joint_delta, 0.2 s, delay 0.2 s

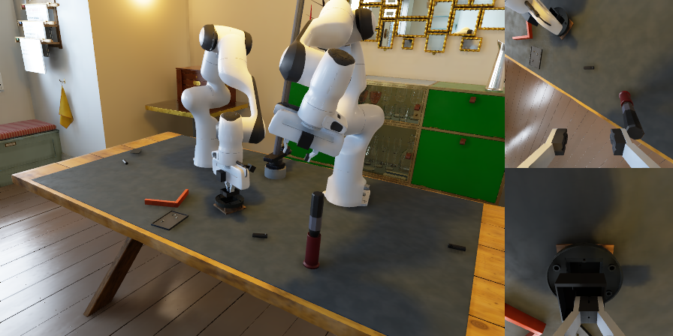R joints 75 23 -23 134 20 26 56, 392 29 78, 0 0 -100, 35 94 0, 0. L joints -62 -17 51 131 35 71 -183, 526 359 323, -3 -35 -94, -42 85 -31, 48. Camera 1394 772 633, -79 -51 -35, -55 83 3

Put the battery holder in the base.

R501503501500500496500500 L504529501523364378266506
